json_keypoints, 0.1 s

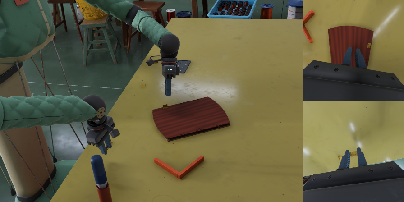R 533 -292 835, -1 17 -99, -20 -97 -17, 22. L 686 57 877, 0 -37 -93, -36 87 -35, 13. Camera 1040 -1172 1655, -28 80 -54, 96 28 -9
{"right": {"points": [533.7, -312.2, 953.1, 537.0, -271.5, 838.4, 528.6, -311.7, 831.4]}, "left": {"points": [685.8, 101.9, 988.3, 680.2, 71.8, 871.1, 692.0, 43.2, 882.5]}}

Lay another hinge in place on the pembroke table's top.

{"right": {"points": [566.3, -295.3, 970.4, 570.0, -247.6, 859.9, 561.6, -264.7, 854.1]}, "left": {"points": [698.4, 104.0, 997.6, 695.6, 43.3, 892.8, 703.1, 17.9, 912.5]}}
